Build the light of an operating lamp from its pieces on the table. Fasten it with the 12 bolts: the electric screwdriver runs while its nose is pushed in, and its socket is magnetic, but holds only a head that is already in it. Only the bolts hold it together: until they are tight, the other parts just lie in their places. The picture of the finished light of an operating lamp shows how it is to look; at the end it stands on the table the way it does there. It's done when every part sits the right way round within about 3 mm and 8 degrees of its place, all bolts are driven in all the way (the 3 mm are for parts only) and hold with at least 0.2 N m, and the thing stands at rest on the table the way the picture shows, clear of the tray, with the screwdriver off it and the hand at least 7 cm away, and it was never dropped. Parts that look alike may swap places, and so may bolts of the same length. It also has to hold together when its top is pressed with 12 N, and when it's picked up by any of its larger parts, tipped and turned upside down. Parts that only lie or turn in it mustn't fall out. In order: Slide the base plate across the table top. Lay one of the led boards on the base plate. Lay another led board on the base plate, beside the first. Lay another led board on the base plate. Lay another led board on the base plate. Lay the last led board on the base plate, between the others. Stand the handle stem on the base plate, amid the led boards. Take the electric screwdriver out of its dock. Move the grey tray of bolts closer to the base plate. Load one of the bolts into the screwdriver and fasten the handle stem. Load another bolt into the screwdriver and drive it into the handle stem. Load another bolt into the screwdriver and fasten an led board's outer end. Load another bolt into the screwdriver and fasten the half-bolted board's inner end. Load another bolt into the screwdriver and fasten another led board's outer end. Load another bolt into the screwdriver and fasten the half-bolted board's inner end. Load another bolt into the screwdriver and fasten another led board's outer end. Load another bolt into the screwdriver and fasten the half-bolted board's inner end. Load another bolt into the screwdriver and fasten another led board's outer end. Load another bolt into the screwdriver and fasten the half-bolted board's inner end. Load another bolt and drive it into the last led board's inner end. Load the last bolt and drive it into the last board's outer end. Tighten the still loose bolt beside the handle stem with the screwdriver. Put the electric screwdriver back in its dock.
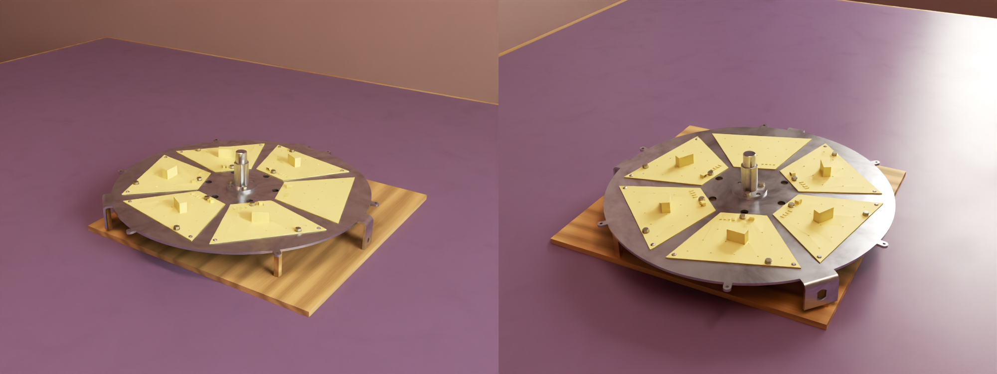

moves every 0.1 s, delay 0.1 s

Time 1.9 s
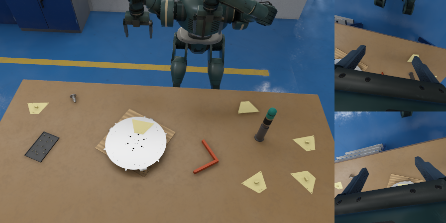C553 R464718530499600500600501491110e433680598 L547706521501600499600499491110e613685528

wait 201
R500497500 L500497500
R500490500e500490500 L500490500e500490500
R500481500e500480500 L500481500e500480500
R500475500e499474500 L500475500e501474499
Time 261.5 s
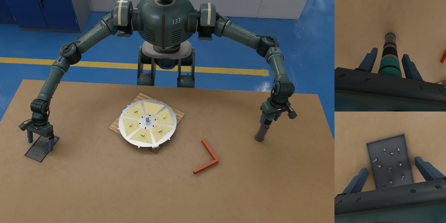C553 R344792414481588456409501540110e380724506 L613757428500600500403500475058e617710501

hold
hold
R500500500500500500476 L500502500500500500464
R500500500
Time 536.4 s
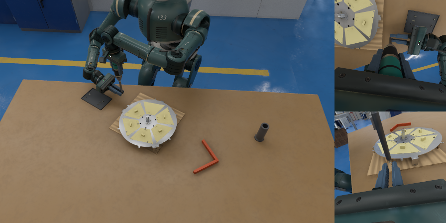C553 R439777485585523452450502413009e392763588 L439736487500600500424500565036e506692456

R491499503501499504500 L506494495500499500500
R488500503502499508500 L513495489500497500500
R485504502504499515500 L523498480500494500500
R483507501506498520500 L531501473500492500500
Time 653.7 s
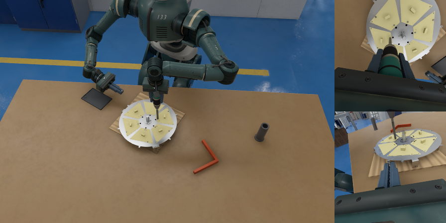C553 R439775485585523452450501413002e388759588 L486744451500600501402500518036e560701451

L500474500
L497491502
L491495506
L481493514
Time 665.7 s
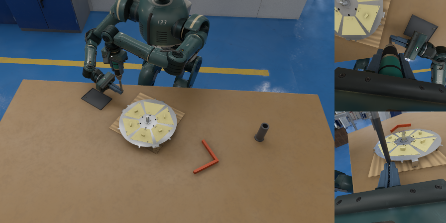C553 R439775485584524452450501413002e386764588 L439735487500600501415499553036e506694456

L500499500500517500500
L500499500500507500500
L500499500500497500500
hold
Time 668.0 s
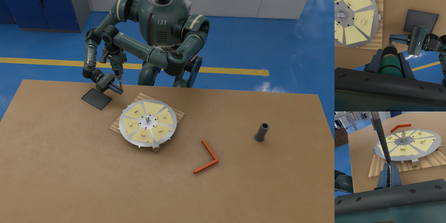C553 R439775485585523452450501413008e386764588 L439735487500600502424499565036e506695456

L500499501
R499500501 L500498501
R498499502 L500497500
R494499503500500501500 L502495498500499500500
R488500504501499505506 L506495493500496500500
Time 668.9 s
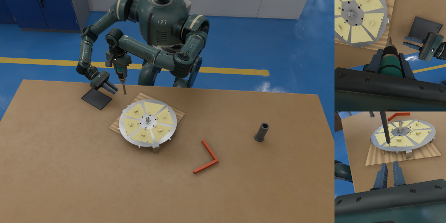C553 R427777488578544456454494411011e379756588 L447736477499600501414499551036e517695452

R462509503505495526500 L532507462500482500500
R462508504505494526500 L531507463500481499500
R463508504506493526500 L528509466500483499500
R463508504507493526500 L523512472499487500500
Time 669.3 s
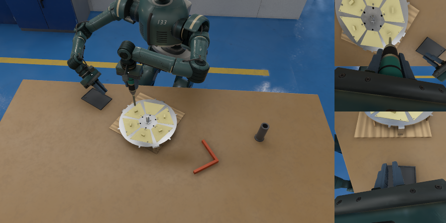C553 R411780489559574467466486407011e374746583 L460740462500600501404499526036e533699449

R463508504508493526500 L516513481499491500500
R463507504509492525500 L507511491
R463507504509491524500 L502507497
R463507505509491524500 L500503499500500500500
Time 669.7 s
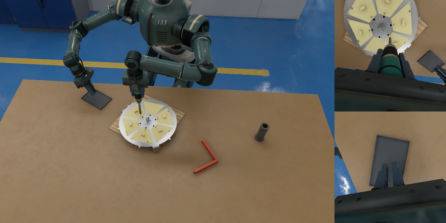C553 R394783491531594483482488402011e371739576 L464745456500600500402500519036e538702448

R464507505510491523500
R468508504509492519500
R475508503507494514500 L500498501
R485508502505497509500
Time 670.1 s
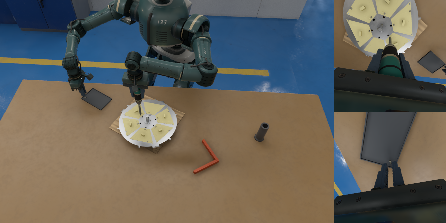C553 R381787493504600498496498400011e371735570 L464745456500600500402500518036e538702448

R494506501502498504500
L500499500
R499501501
R500500500
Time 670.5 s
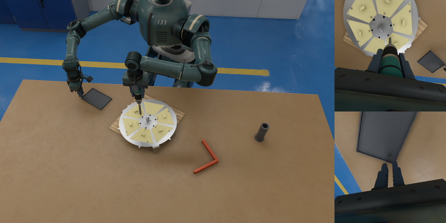C553 R379788493501600500498500400011e372735569 L464745456500600500402500518036e538702448

hold
hold
hold
hold
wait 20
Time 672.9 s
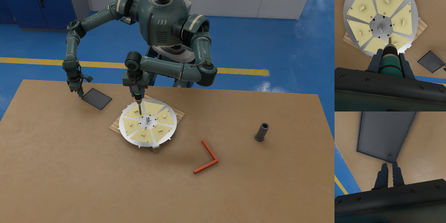C553 R379788493501600500498500400011e372735569 L464745456500600500402500518036e538702448

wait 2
R502501500
R504502500500501501500
R505502500
R505502500
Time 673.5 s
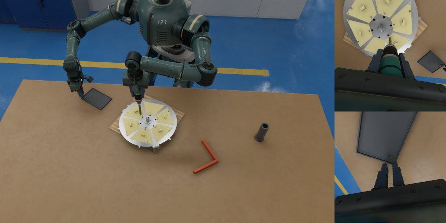C553 R380789493500600500497500400011e372735569 L464745456500600500402500518036e538702448

R505502500
R506502500
R506502499
R505502499
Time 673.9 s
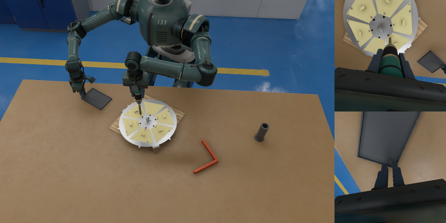C553 R382790493500600500497500400011e372736568 L464745456500600500402500518036e538702448

R505502499
R505502500
R505502500500501500500
R504503499
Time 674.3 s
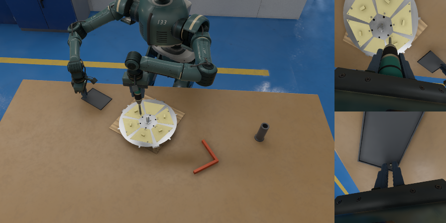C553 R384790493500600500497500400011e373737568 L464745456500600500402500518036e538702448

R502504499
R500505500
R499505500
hold
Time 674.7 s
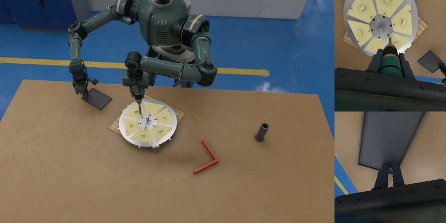C553 R385792492500600500496500400011e373738568 L464745456500600500402500518036e538702448

R500501500
hold
hold
hold
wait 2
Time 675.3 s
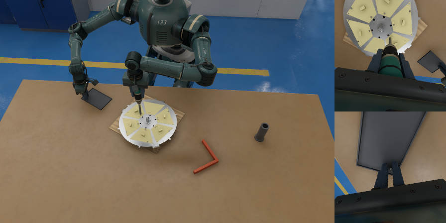C553 R385793492500600500496500400011e373738568 L464745456500600500402500518036e538702448

hold
R500500500500500500488
hold
hold
hold
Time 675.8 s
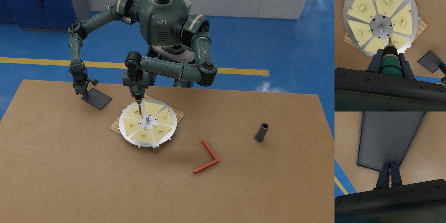C553 R385793492500600500496500400006e373738568 L464745456500600500402500518036e538702448

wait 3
R500501500
hold
R502499500500506500500
R505498500500514500500
R509498500500525500500
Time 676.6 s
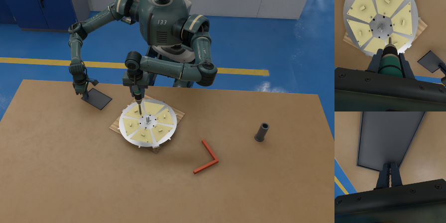C553 R386793492500600500490500401006e373738567 L464745456500600500402500518036e538702448

R512499500500534500500
R510501499500530500500
R507503499500519500515
R503503500500509500505
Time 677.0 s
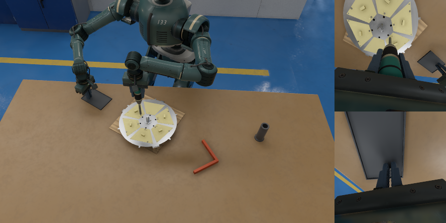C553 R389793492500600500451500413006e375740566 L464745456500600500402500518036e538702448

hold
hold
hold
R500498500
R499495500
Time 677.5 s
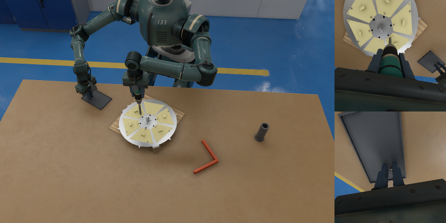C553 R390793492500600500447500415011e375740566 L464745456500600500402500518036e538702448

R494491502
R489490505500500500503
R487491507
R488494507
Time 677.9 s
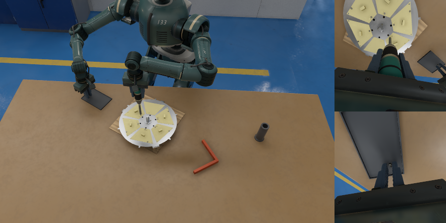C553 R387790494500600500447500415014e373738568 L464745456500600500402500518036e538702448

R492497504500500500495
hold
R499500500
hold
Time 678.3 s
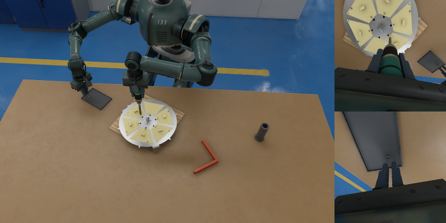C553 R384788495500600500447500415008e372738570 L464745456500600500402500518036e538702448

hold
hold
hold
hold
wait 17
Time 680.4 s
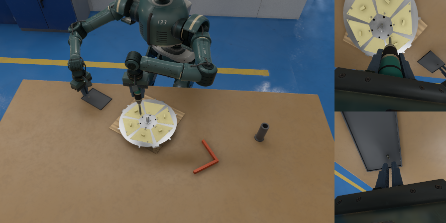C553 R384789495500600500447500415008e372738570 L464745456500600500402500518036e538702448

hold
hold
hold
hold
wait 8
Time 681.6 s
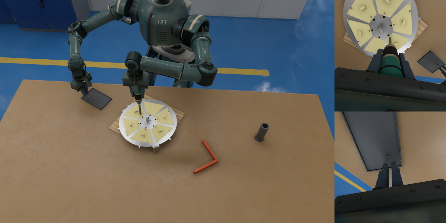C553 R384789495500600500447500415008e372738570 L464745456500600500402500518036e538702448

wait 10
R502502499500499500500
R503505499500498500500 L501499500
R503506499 L501500500
R503505498500499500500 L500501500
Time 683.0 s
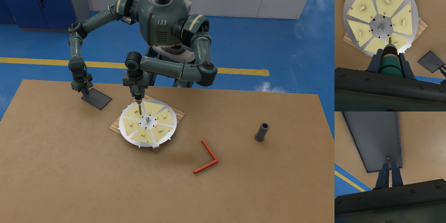C553 R385790495500600500448500415008e373738569 L464745456500600500402500518036e538702448

R502504499 L500501500
R501504500499499499500 L500501500
R500505500 L500501500
R501505500500500500500 L500502500
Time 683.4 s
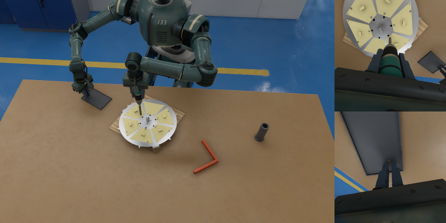C553 R385792494501600499449500414008e373739570 L464746456500600500402500518036e538702448

L500502500
L500502501
L500502501
hold
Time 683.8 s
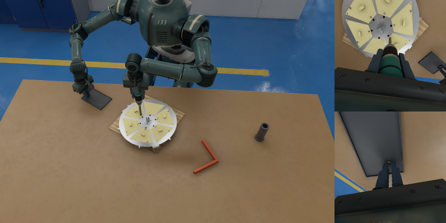C553 R386793494500600499449500414008e373739569 L464747456500600500402500518036e538703448

L500499500
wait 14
L500500500
R500501500 L500502500
L500504500
R500502500500500500492 L500506500
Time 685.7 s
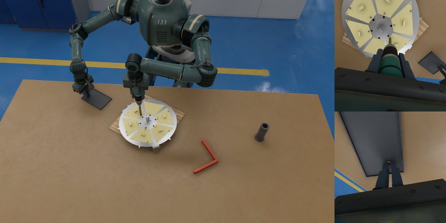C553 R386793495500600499449500414008e373740569 L464748456500600500402500518036e538703448

hold
L500504500
L500504500
hold
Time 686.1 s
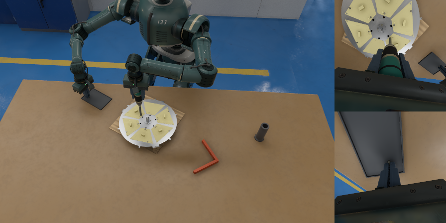C553 R386793495500600499449500414002e373740569 L464748456500600500402500518036e538703448

hold
hold
hold
hold
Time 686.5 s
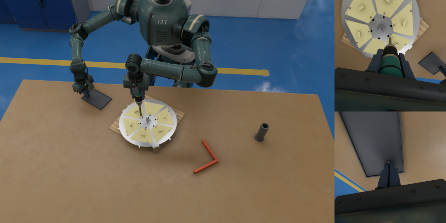C553 R386793495500600499449500414002e373740569 L464748456500600500402500518036e538703448

hold
hold
R500499500 L500503500
R500496499 L500502500
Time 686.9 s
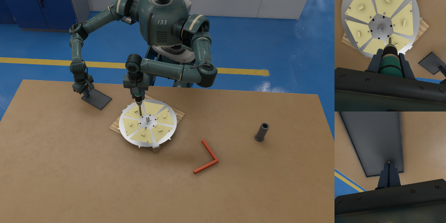C553 R386793495500600499449500414002e373740569 L464748456500600500402500518036e538703448

R501490499500500499500 L501500500
R504484499499500497500 L500499500
R514483498495500492500
R526488495491500484500 L500500500
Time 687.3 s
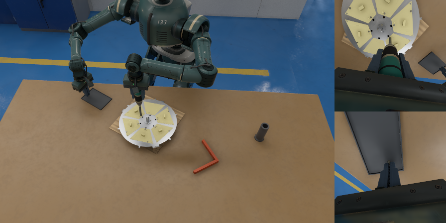C553 R389787494506600496449500414002e373738570 L464748456500600500402500518036e538703448

R534493494489500479500
R537494493487500477500
R537494493487500476500
R536493493487500476500
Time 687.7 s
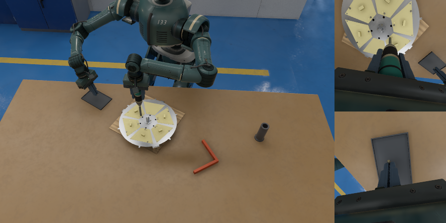C553 R404785491537590479449501414002e373743577 L464748456500600500402500518036e538703448

R537492493487500476500
R537492493486500476500
R536491494486500476500
R536490494487500476500
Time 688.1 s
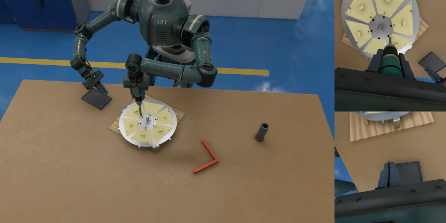C553 R420781488565566463450501414002e377752583 L464748456500600500402500518036e539703448

R536489495487500476500
R535489496487500476500
R530489497488500479500
R524491497490500483500
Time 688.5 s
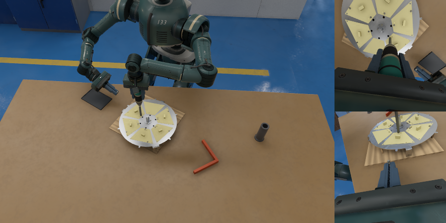C553 R435776486582533454450502413002e385762587 L464748456500600500402500518036e538703448

R515494497494500490500
R507498499498500496500
hold
hold
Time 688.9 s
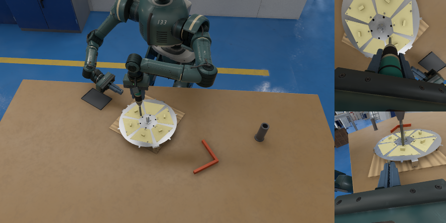C553 R439775485585523452451502413002e388766587 L464748456500600500402499518036e539703448

hold
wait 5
L500487500
L500464501
L499457501
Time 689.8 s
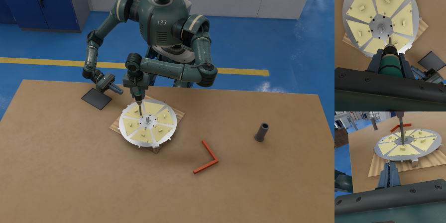C553 R439775485585523452451502413002e388766587 L464742456500600501402500518036e538700449

L499474501
L497491503
L492495510
L484493521
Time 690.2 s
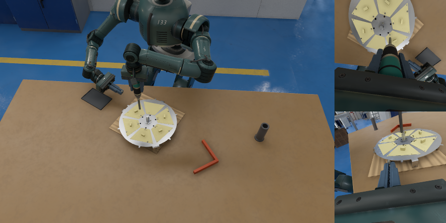C553 R439775485585523452451502413002e388766587 L463735458500600501402500518036e535697449

L476492533e475481505
L470491540
L468491543
L469494541
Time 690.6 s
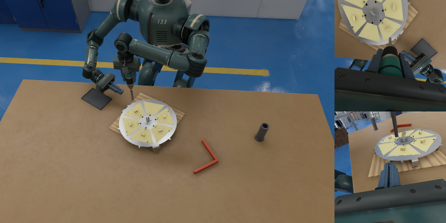C553 R439775485585523452451502413002e388766587 L451731474500600500402500518036e522690452

L473496535501499501500e469491512
L481499526
L491502514
L497503505
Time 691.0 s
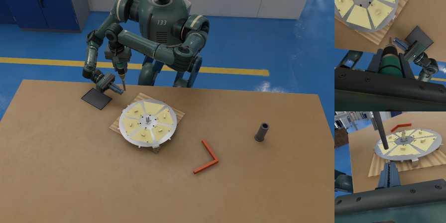C553 R439775485585523452451502413002e388766587 L442731485499600501402499518036e512688456

hold
hold
hold
hold
hold
hold
R500500500 L500499500
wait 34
L498501501
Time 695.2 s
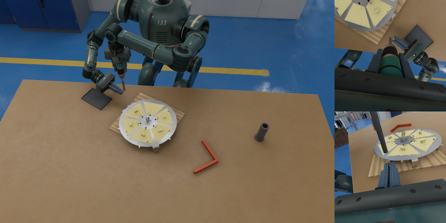C553 R439775485585523452451502413002e388766587 L442732486499600501402499518036e511689456

L492504503
L489506505
L491505504
L495502502
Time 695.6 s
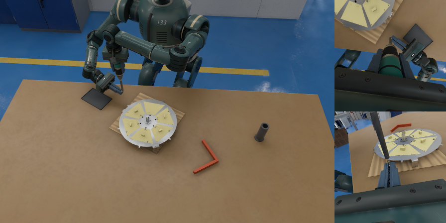C553 R439775485585523452451502413002e388766587 L439735487499600501402499518036e508689457

R500499500 L498500501
hold
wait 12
L501500500500499500500
L501500500500492500500
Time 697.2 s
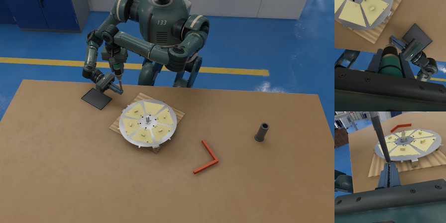C553 R439775485585523452451502413002e388766587 L438735487499600501402499517036e508690457

L502501501500485500500
L501501501500481499500
L499500502500480499500
L498500501500480499500
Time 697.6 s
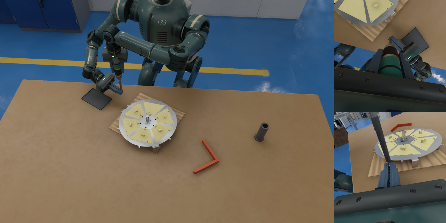C553 R439775485585524453451502413002e388766587 L438735487499600500400499495036e508688457

L499500500501481500500
L500499498501481500500
L501499499500480500500
L502499500500480500500
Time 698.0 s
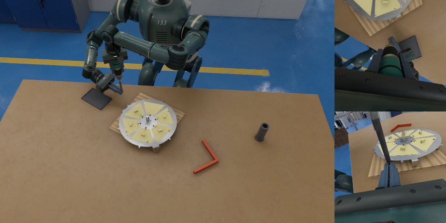C553 R439775485585523452451502413001e388766587 L437735487499600501406499467036e508687458

L502500501500483500500
L501500501500497500500
L499499501500512500500
L499499501500519500500
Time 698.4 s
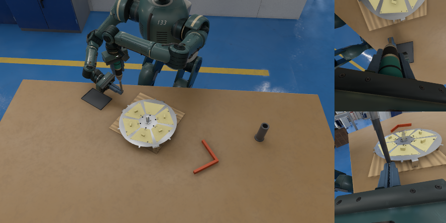C553 R439775485585523452451502413002e388766587 L438736487499600500411499454036e508687458

L500500500500520500500
L500500500500520500500
L500500500501520500500
L500500500500519500500
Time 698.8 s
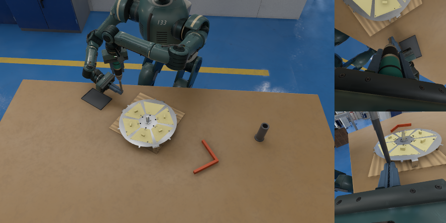C553 R439775485585524452451502413001e388766587 L438736487499600500402499482036e508689457

L500500500500519500500
L500500500500520500500
L500500500500520500500
L500499500500520500500
